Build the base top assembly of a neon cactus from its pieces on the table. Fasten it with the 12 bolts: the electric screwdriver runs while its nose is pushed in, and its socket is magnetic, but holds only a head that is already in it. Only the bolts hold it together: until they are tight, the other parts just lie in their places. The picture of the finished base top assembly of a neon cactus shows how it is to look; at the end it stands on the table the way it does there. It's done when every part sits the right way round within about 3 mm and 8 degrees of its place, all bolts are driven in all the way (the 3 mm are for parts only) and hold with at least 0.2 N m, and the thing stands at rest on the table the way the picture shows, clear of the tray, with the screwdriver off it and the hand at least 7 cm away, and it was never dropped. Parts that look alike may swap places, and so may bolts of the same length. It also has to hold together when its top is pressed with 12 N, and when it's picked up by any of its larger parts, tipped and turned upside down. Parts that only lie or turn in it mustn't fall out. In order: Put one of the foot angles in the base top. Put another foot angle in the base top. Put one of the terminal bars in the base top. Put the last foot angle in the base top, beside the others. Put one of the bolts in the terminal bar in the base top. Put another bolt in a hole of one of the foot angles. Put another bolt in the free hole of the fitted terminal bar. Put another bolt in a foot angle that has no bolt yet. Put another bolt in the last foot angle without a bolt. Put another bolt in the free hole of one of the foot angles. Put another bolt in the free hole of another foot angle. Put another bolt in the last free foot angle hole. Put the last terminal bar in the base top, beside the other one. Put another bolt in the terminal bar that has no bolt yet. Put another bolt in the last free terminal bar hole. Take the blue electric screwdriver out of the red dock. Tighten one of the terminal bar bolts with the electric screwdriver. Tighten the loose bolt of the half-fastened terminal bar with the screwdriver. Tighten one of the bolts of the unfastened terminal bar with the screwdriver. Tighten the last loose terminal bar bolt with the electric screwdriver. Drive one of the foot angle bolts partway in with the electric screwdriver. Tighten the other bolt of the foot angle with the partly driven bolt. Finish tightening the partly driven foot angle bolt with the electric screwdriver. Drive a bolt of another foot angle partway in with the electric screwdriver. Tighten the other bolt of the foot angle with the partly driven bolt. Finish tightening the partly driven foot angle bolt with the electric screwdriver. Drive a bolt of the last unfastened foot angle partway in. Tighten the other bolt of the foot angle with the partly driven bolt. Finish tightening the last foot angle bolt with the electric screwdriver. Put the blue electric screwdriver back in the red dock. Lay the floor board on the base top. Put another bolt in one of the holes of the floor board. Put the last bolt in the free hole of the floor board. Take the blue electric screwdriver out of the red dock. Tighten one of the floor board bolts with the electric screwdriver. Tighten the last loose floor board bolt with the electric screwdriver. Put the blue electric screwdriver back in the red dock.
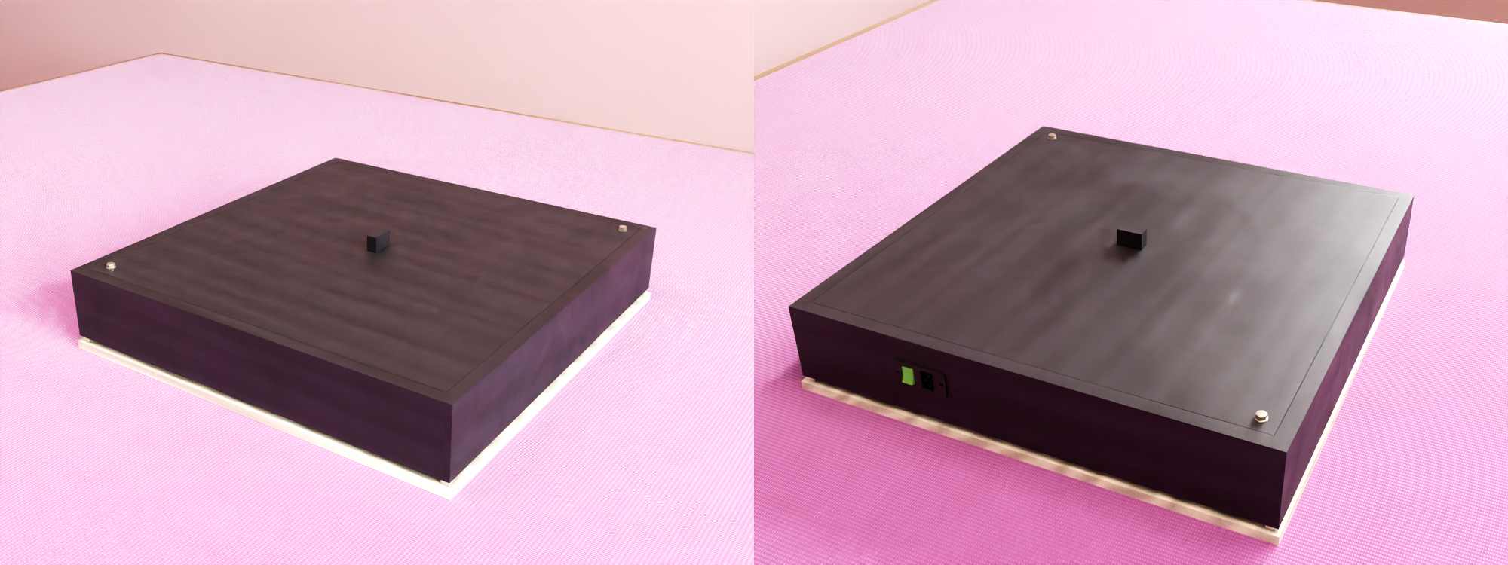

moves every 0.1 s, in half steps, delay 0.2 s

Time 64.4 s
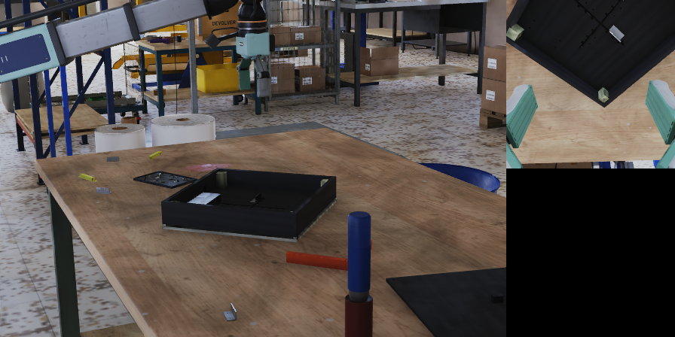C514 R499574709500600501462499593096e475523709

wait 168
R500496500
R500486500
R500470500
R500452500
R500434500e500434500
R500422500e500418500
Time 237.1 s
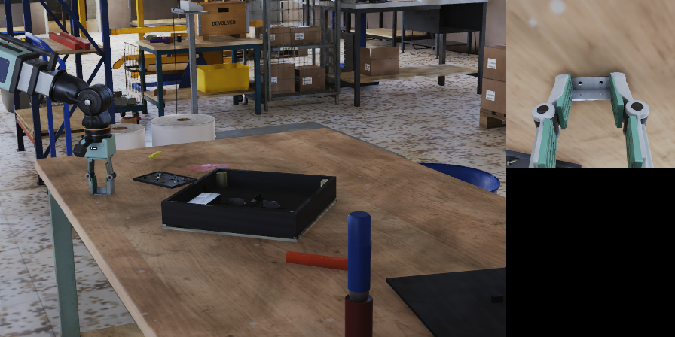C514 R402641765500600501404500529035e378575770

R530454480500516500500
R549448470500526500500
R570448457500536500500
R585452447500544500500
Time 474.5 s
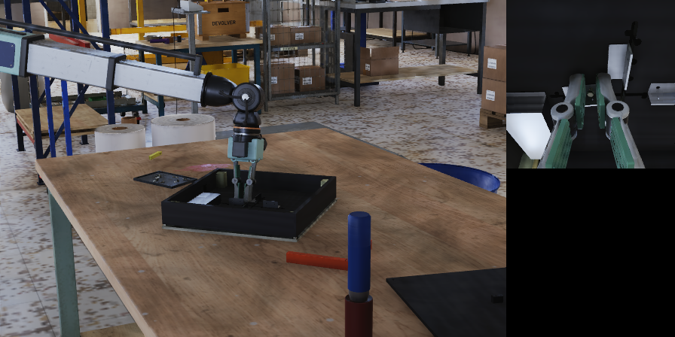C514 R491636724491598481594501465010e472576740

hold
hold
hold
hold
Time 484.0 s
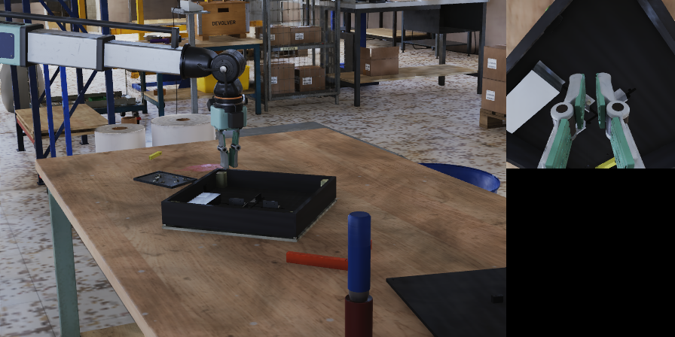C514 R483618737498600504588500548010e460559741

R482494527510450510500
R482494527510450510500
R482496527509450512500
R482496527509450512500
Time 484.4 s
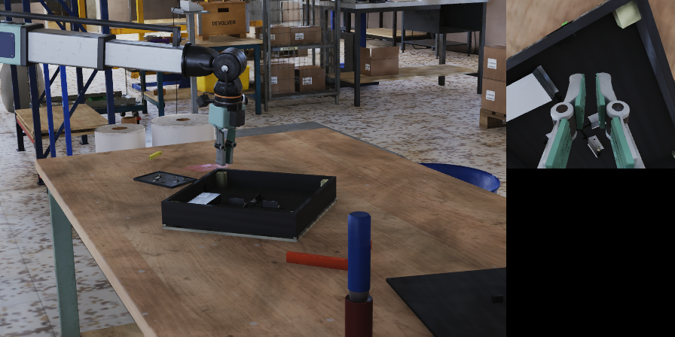C514 R480617742490599509570500571010e461559742

R481496526508450514500
R480496528506450513500
R480496528506452515500
R482496529506452515500
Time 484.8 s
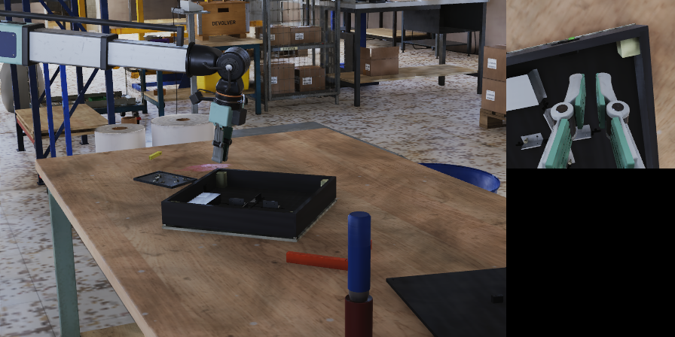C514 R477617746482598510549500587010e463559745

R482498527505450516500
R484498528503450515500
R482498527503450515500
R482498527501450514500
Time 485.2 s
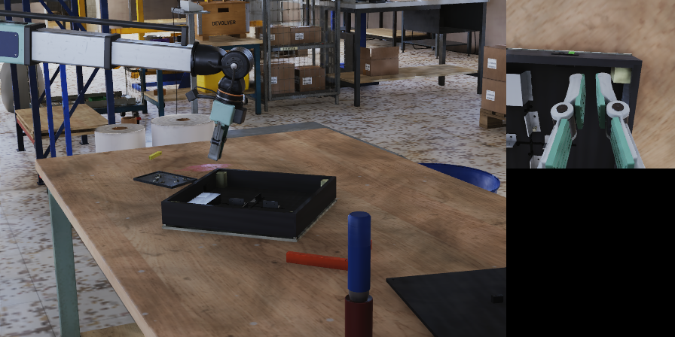C514 R474616750473596507524500597010e466559750

R483498525501450514500
R483498525498450515500
R483498525498450515500
R482498524496450516500
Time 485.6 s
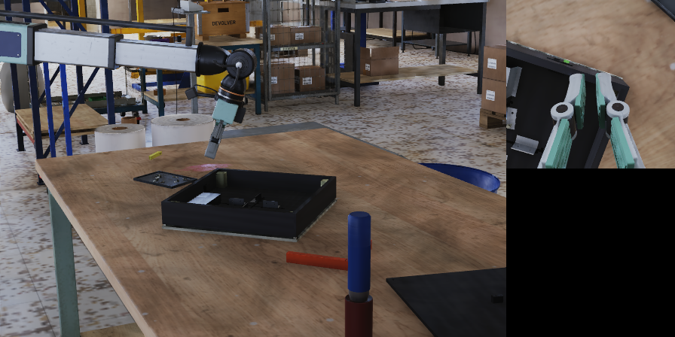C514 R472616754464593499498500600010e467560758

R482500524497450514500
R482500524496450516500
R483500522494452515500
R483500522494452515500
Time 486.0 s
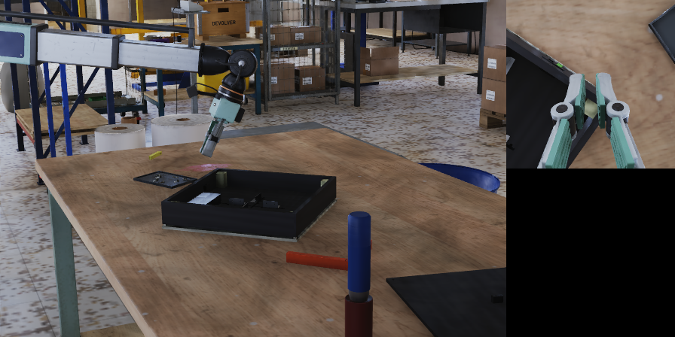C514 R469616758459590488471500596010e468562767

R483500522493450512500
R484500523493450512500
R484500523491450511500
R485500522489450512500
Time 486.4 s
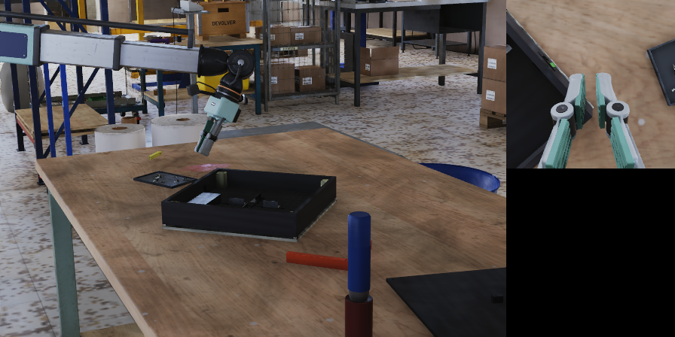C514 R467616761457587474448500585010e466564777

R484500523489450512500
R484500523488450509500
R485502526488450509500
R485502526487450506500
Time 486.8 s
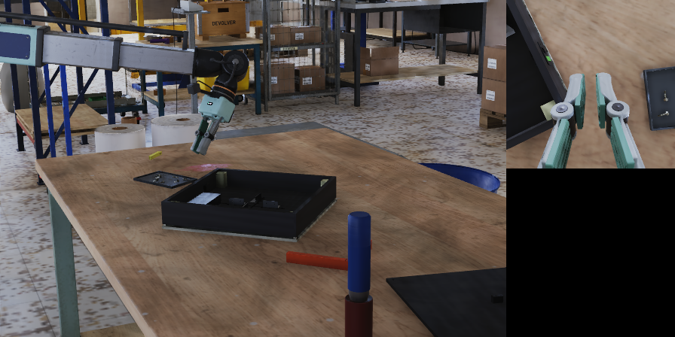C514 R465616764460583461429500571010e462566787

R485502526486450508500
R486504524487450506500
R484504523487450506500
R483504525486450504500
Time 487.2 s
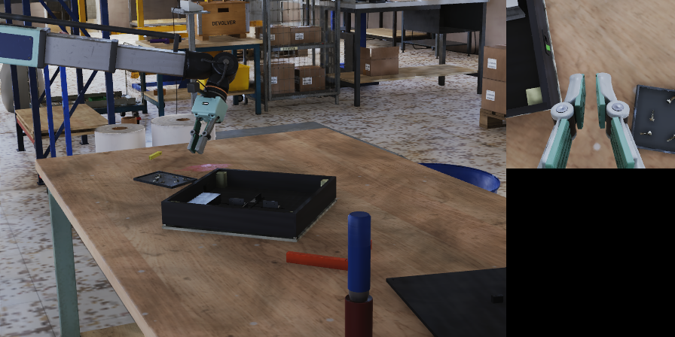C514 R462616769471578445412500547010e454568798

R483504525485450503500
R485504526485450503500
R485506526485450503500
R485506526486450501500
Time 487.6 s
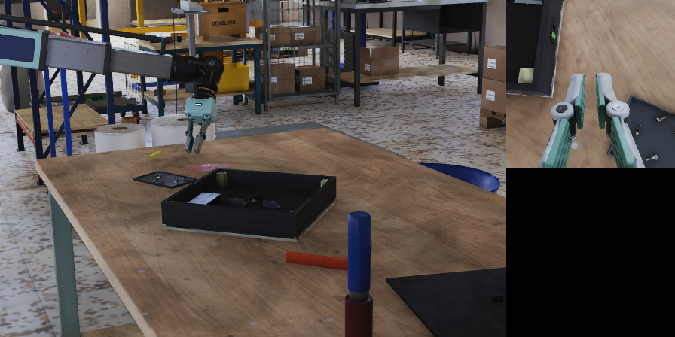C514 R460617772485573433402500522010e444571807

R488504525485450498500
R488506525485450498500
R491508525485450498500
R488508525486450497500
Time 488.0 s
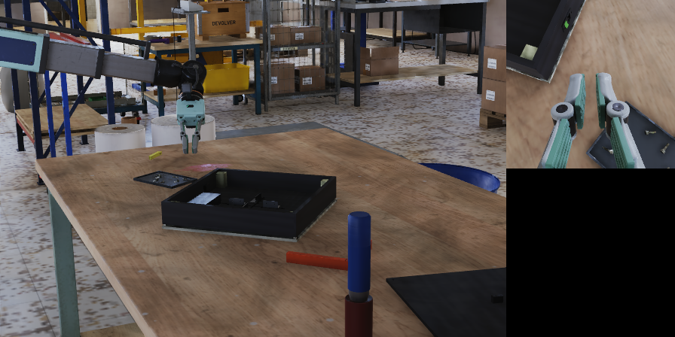C514 R457618776503567426400500496010e432574813

R488510525486450497500
R487510527487450495500
R489512528487450495500
R488512530488450493500
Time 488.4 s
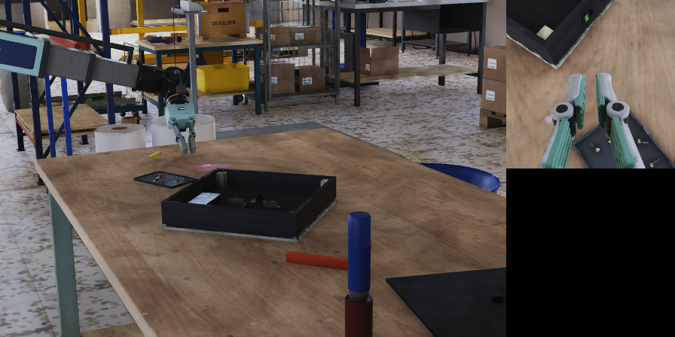C514 R456619780524561424405500470010e419578817

R486514529489450491500
R486514529489450491500
R485518531489450491500
R488520530488450489500
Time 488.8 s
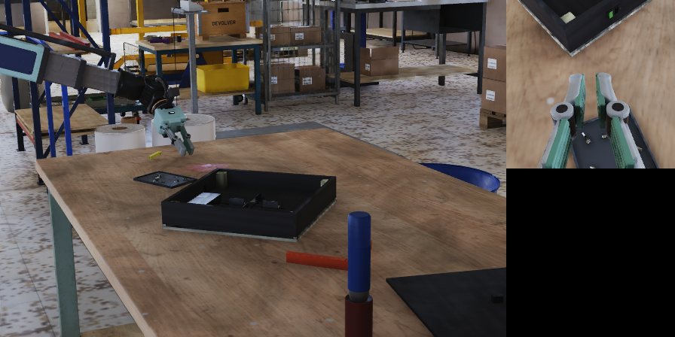C514 R454621784542555428414500449010e406582817

R487526532490450490500
R488532530491452488500
R487542527493456489500
R488550521495466493500
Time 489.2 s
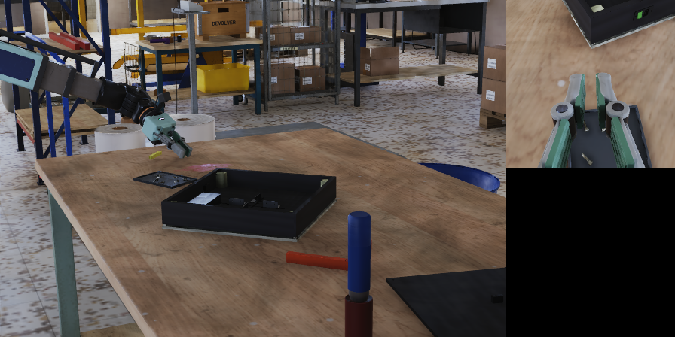C514 R452624789565547440433500426010e393587815

R490552513
R494546506
R499536502500496500500
R500526500
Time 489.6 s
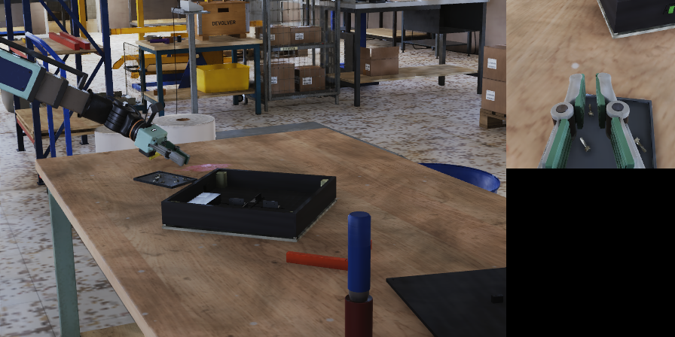C514 R450630792578542453448500414010e385595812

R501518498
R501512498
hold
hold
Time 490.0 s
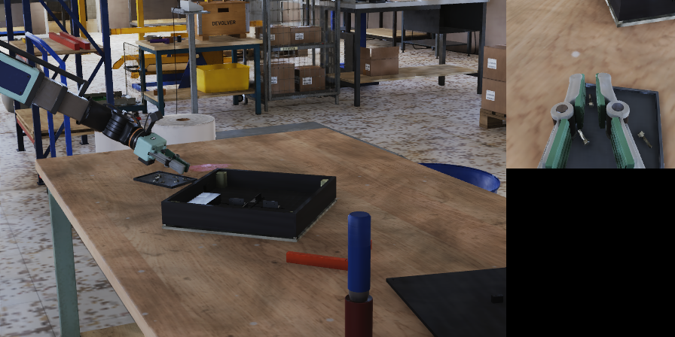C514 R450635792579541454450500413010e385599811

hold
R500500500
hold
hold
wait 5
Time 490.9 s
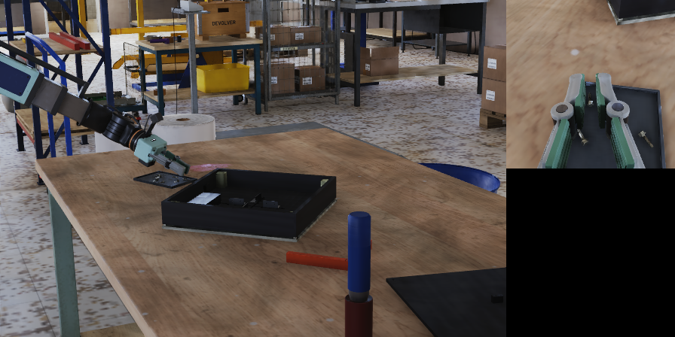C514 R450636792579541454450500414010e385600811

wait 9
R500504500
R499508502
R499512502
R500514504
R501516503
R501516503
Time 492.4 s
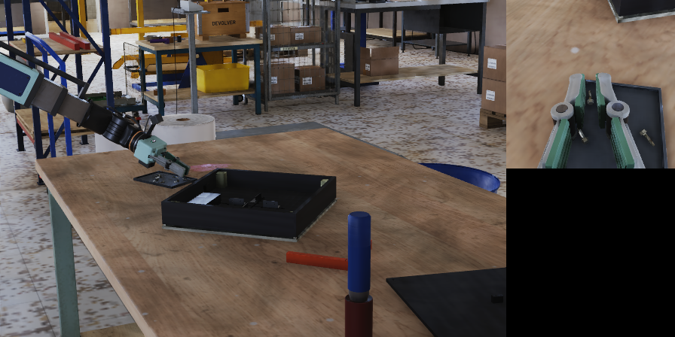C514 R450637792579541454450500414010e385601811

R499514502
hold
R500506500
R500504500
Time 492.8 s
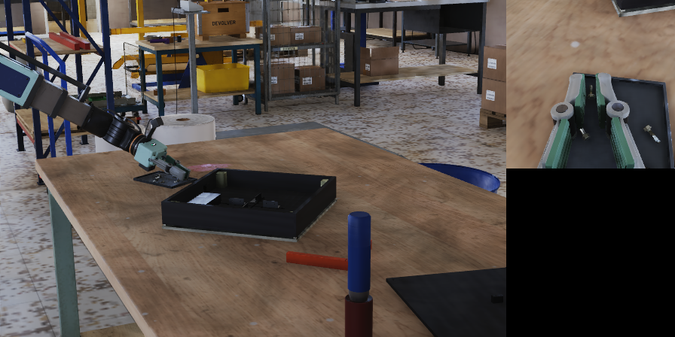C514 R450640793579541454450500414010e385603812

hold
R500502500
R500500500
hold
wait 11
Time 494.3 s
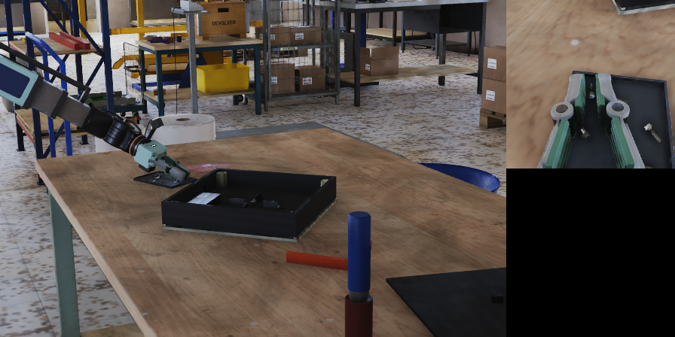C514 R450640793579541454450500414010e385603812

hold
hold
hold
R500500500500500500495
R500500500500500500495
R500500500500500500495
R500500500500500500490
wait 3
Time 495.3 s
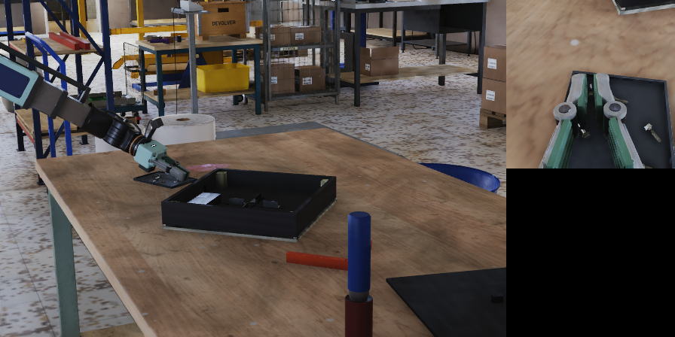C514 R450640793579541454450500414006e385603812

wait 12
R500498500
R500494500
R500486500
R500480500
R499468497500502500500
R501454494502506501500
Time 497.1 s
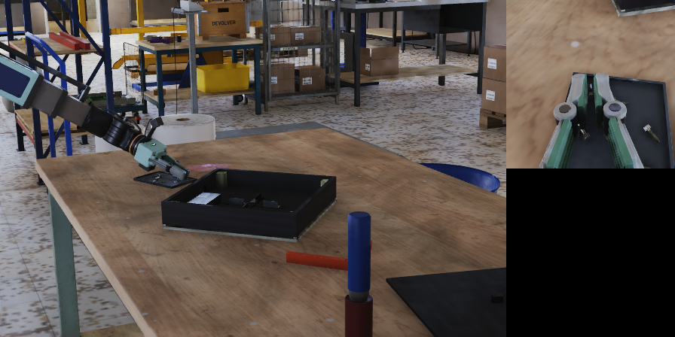C514 R450639793579541454450500414006e385603812

R502446492501508503500
R503448490502510504500
R504460493
hold
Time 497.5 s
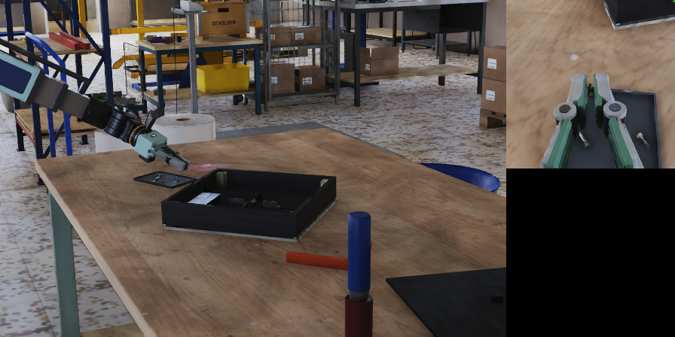C514 R450632792577542452447500415006e385597812

R501488498
R500496500500502500500
hold
R500500500
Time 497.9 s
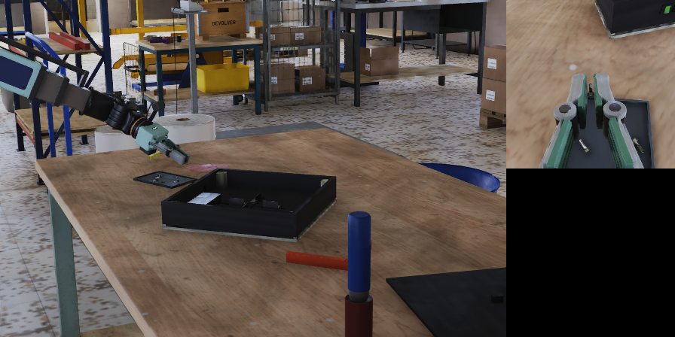C514 R451628791575544451445500416006e386593812

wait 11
R502496497502502501500
R504490493501508503500
R506482485502516505500
R509472480505524507500
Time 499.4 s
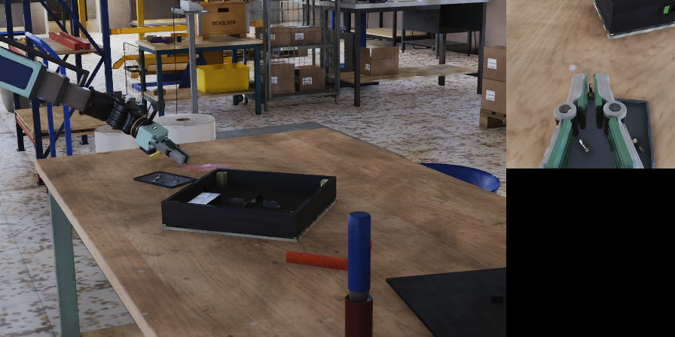C514 R451628791575544450445500417006e387592812

R512464470508532509500
R515462465509538512500
R518462460511544513500
R519466458513546514500
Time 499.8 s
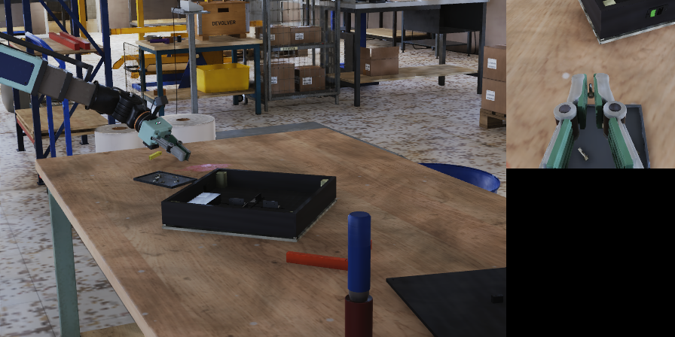C514 R452625789568547444436500423006e391588813

R517470457514548512500
R515474458515548511500
R515476458515548511500
R516478459516548509500
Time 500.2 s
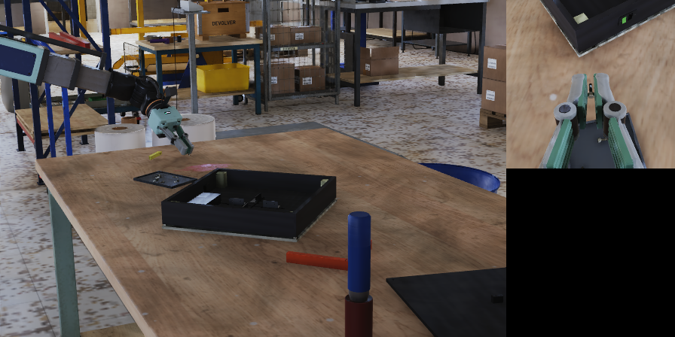C514 R455619782550556434420500439006e403580813

R516482459517548510500
R518482460518548508500
R518484460518548505500
R518484460518548505500
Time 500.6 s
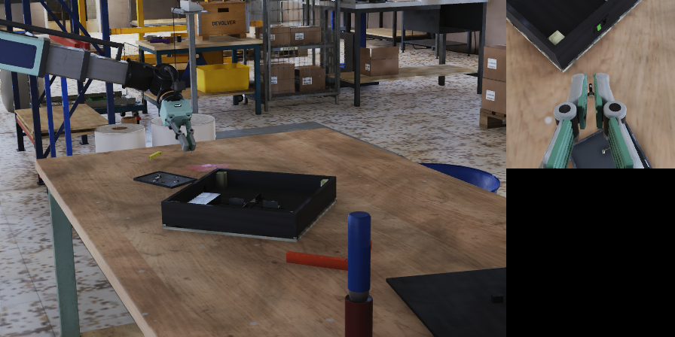C514 R457616776529564429408499461006e416574811

R517486461519548504500
R516486459519548504500
R515488460518548501500
R516488459519548499500
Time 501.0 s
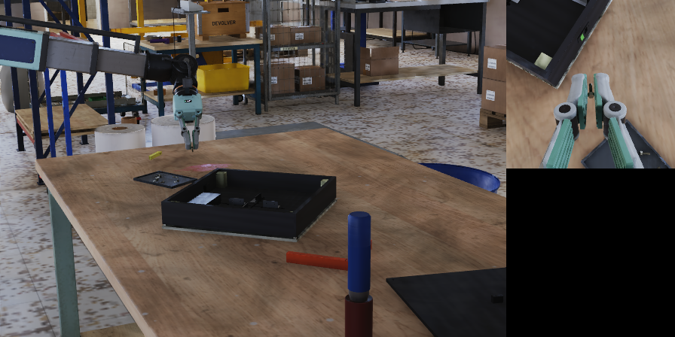C514 R460613770509571430401499486006e430568805

R517490461519548499500
R518492460519548499500
R518492460518548496500
R518492460518548496500
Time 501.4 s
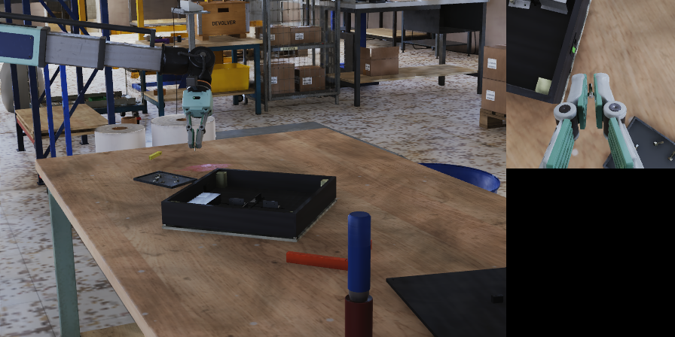C514 R462612764494577437400499508006e442564797

R518492460517548494500
R520494461517548494500
R520494461518548492500
R520496461517548491500
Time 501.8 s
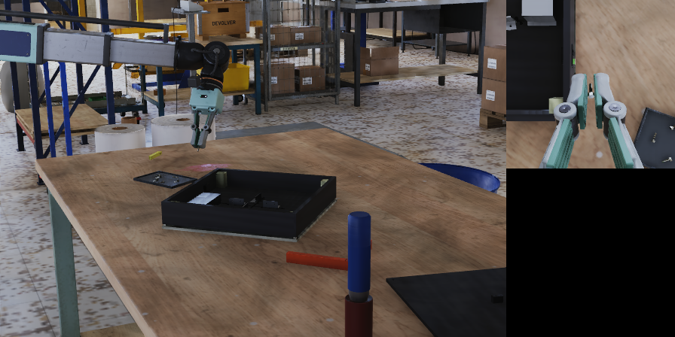C514 R465610757479584449407498535006e452560786

R520496461518548489500
R520496461516548488500
R520496461514548487500
R518496460514548487500
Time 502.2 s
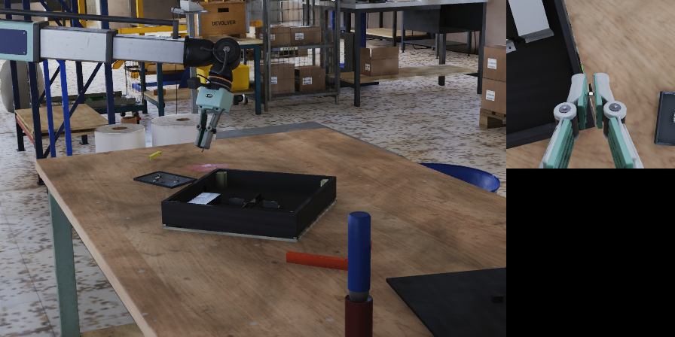C514 R468610751472589464418498558006e459557774

R520496461512548486500
R520498461512548486500
R520498461512548484500
R523500460510548483500
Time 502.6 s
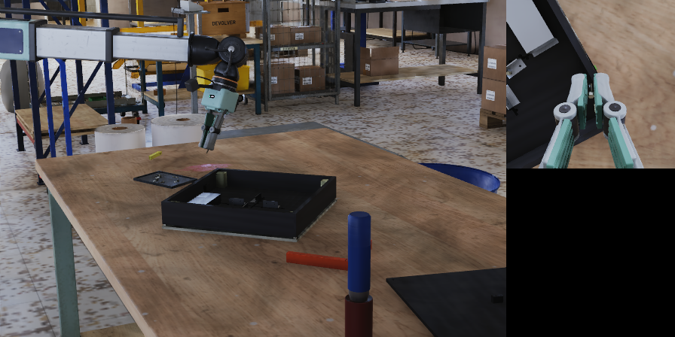C514 R471609745471593478436498576006e463554761

R523502460508548482500
R523502460508546482500
R521504459507546483500
R521502459505548482500
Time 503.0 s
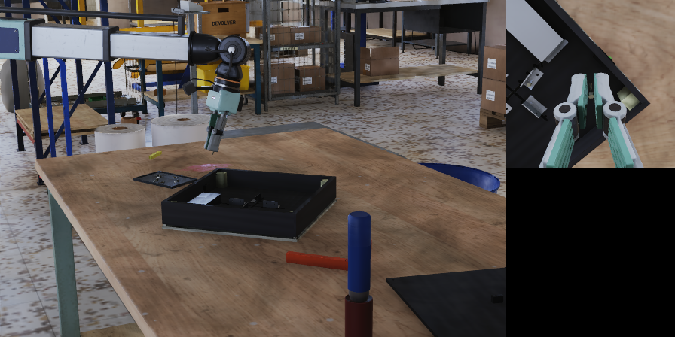C514 R474609740474596489454498589006e464553750

R521504459504548481500
R523502460504548481500
R523504460502548480500
R523504460500548479500
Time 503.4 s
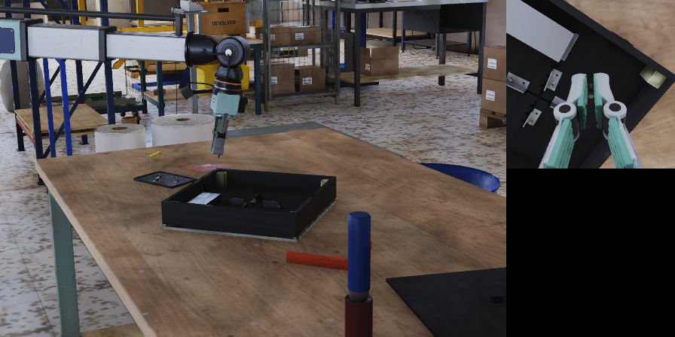C514 R477609733482598499481498598006e463552740

R523508460500548479500
R521510459497548480500
R522510457497548480500
R522512457496548482500
